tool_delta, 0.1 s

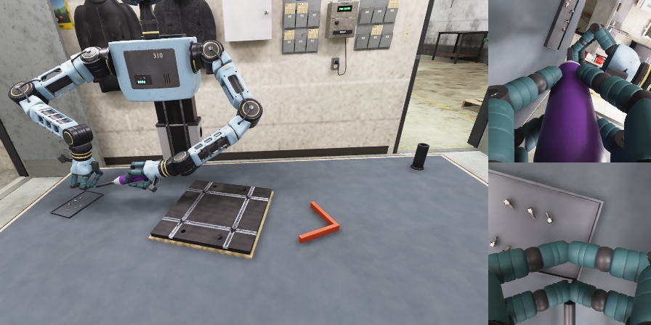R -621 508 826, -19 98 4, 10 -2 99, 0, tips 19 -6 107, 19 5 107, -19 5 107, -19 -5 107. L -438 461 808, -96 27 9, -28 -91 -32, 10, tips 21 12 130, 19 -14 130, -19 -7 128, -19 7 128. Base. Camera 548, -2 46 89, 100 5 0

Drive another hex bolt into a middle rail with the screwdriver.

R497500499500500500501t500506495i500492493m500491493r500509493 L500501500500500500490t498487494i498521490m498515492r500486492 B500500500
